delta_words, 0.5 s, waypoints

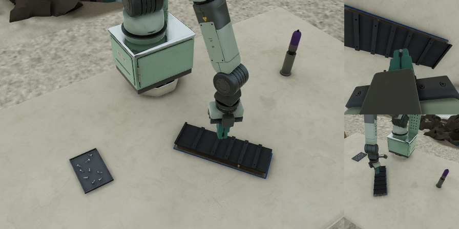R 150 792 683, 0 100 1, -100 0 -10, 6. Camera 898, -1 72 69, 100 1 0

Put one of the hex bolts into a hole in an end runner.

R right 108 down 18 away 10 tipnear 17 ccw 12 tipright 3 close 6
